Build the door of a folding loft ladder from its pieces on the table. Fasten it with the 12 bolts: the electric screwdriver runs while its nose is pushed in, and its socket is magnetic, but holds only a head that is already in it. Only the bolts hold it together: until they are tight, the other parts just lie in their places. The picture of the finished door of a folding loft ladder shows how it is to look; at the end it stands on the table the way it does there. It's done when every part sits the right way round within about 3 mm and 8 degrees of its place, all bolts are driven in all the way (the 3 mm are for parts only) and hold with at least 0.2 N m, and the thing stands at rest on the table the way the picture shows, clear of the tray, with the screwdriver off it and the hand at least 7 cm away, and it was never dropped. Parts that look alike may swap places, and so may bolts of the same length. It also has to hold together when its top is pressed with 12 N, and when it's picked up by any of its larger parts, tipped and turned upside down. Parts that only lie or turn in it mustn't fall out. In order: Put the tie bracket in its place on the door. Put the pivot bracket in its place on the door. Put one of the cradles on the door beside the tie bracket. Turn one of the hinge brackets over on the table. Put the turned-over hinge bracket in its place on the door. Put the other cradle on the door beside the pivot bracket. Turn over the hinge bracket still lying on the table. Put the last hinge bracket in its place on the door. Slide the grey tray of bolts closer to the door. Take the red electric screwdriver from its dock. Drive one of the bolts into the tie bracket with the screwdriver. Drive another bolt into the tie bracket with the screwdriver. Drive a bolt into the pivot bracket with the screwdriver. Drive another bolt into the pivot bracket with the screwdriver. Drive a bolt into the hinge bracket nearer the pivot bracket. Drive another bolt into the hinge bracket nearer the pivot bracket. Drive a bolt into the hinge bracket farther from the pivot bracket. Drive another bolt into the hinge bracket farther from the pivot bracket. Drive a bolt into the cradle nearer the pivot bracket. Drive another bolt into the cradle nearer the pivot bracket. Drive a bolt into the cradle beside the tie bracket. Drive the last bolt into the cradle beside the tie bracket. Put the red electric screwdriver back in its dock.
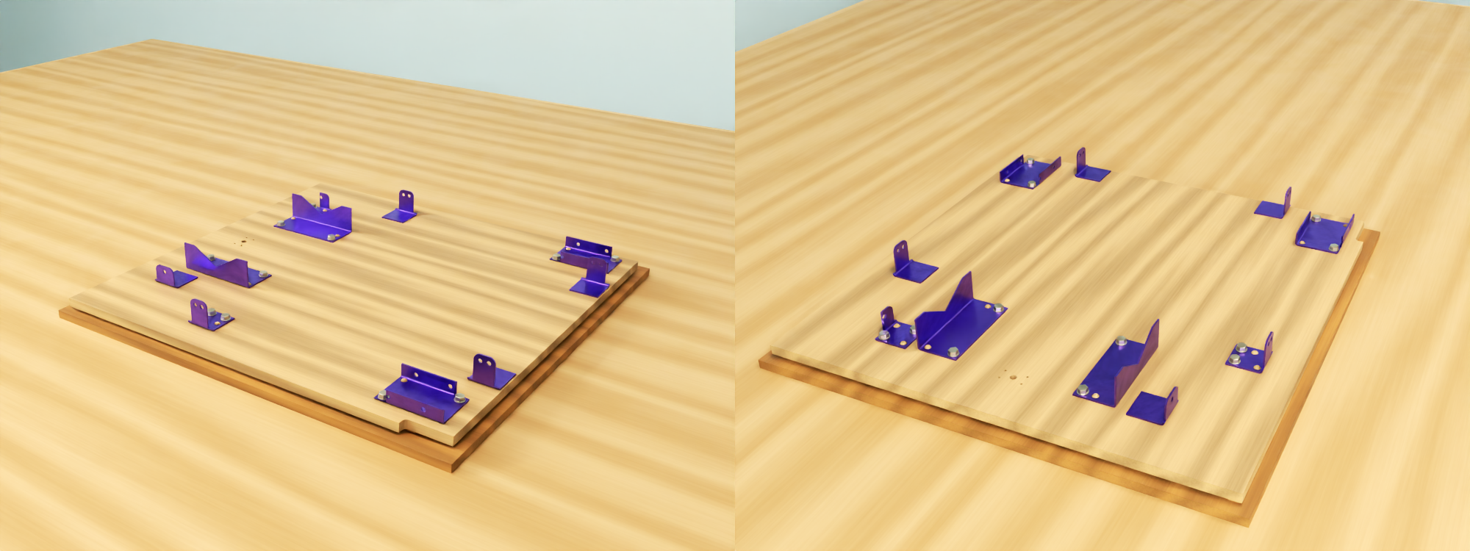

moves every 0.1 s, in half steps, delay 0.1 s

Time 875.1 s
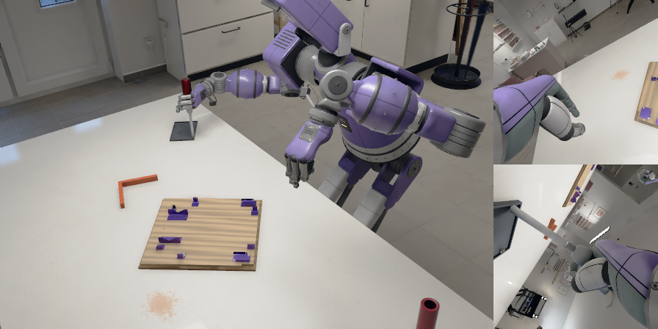C533 R415713680402505480519493402000t535564602i521540565m505539565r490537558e530711708 L519669486500600500567500574005t515468624i515438625m507456574r490459566e606648494

R503500487m501508495
R502500491
R501498496
R501496498i500506493
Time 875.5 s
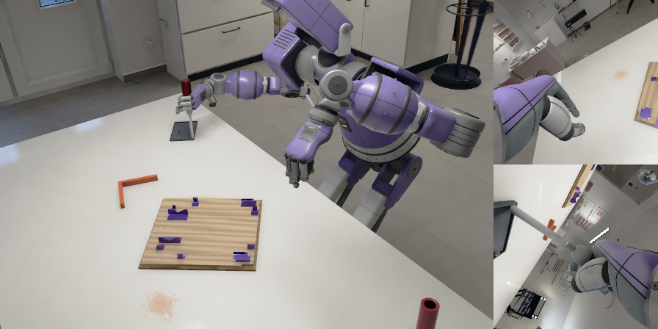C533 R415713677402505480519493402000t535564602i521540565m506539565r490537558e530711708 L519669486500600500567500574005t515468624i515438625m507456574r490459566e606648494

R502492500
R500488502
R500488502
R499492502
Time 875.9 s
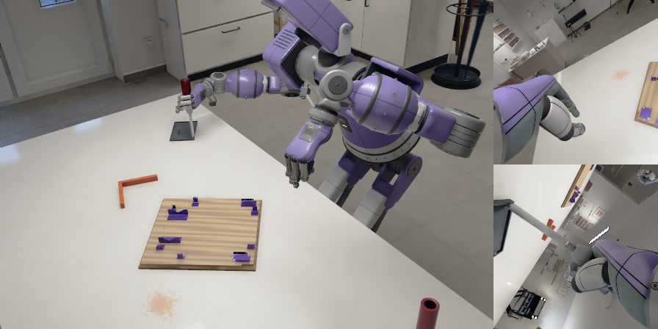C533 R415712677402505480520493402000t535564602i520540565m506539565r490537558e530711708 L519669486500600500567500574005t515468624i515438625m507456574r490459566e606648494

Rm499508494r500507496
hold
hold
Rm500508495
hold
hold
hold
Ri501506493
Rr499507495
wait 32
Rm501508495
hold
hold
Rm500508495
hold
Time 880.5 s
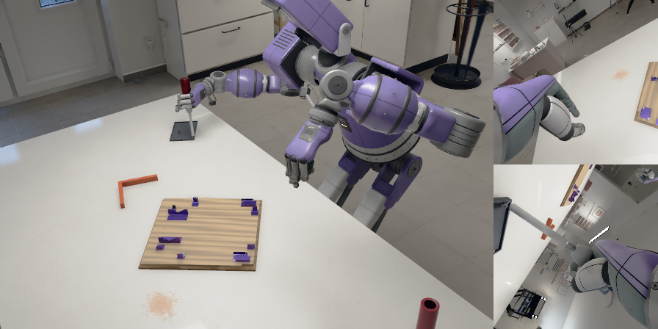C533 R415712677402505480519493402000t535564602i520540565m505539565r490537558e530710708 L519669486500600500567500574005t515468624i515438625m507456574r490459566e606648494

hold
hold
hold
Rm499508495
Rr499507495
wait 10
Ri500507494
hold
hold
hold
Rm501508495
hold
hold
Ri501506493
hold
hold
hold
Rm499508495
hold
R499496494506498499500
R495490489515498501500
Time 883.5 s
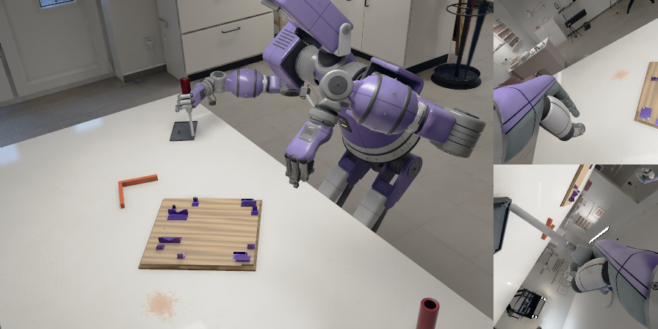C533 R415712677402505480519493402000t535564602i520540565m505539565r490537558e530710708 L519669486500600500567500574005t515468624i515438625m507456574r490459566e606648494

R480486484526494498500e475470524
R465486481536490496500
R452494480540488495500
R447504484541486492500
